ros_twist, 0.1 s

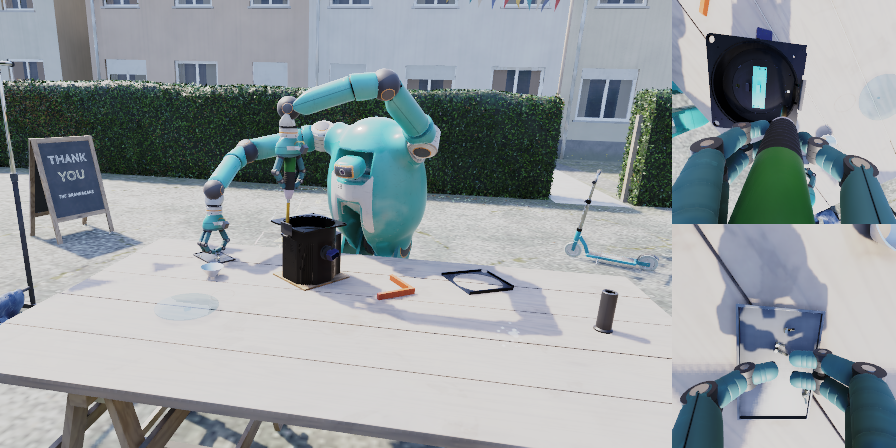R 535 -311 23, 7 6 -100, 100 1 7, 10, tips 0 -14 130, 12 13 130, -12 13 131. L 479 15 320, 1 0 -100, 99 -10 1, 26, tips 0 21 144, 12 -23 146, -12 -22 146. Base. Camera 1515 1065 587, -75 -61 -26, -64 77 3

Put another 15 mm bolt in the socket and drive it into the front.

right_twist: {linear: {x: -0.003, y: -0.001, z: -0.030}, angular: {x: 0.00, y: 0.00, z: 0.00}}
right_gripper: {position: 0.010}
right_thumb: {thumb_x: 0.000, thumb_y: 0.000, thumb_z: 0.000}
right_index: {index_x: 0.000, index_y: 0.000, index_z: 0.000}
right_middle: {middle_x: 0.000, middle_y: 0.000, middle_z: 0.000}
left_twist: {linear: {x: 0.000, y: 0.000, z: 0.000}, angular: {x: 0.00, y: 0.00, z: 0.00}}
left_gripper: {position: 0.011}
left_thumb: {thumb_x: 0.000, thumb_y: 0.000, thumb_z: 0.000}
left_index: {index_x: 0.000, index_y: 0.000, index_z: 0.000}
left_middle: {middle_x: 0.000, middle_y: 0.000, middle_z: 0.000}
cmd_vel: {linear: {x: 0.000, y: 0.000}, angular: {z: 0.00}}
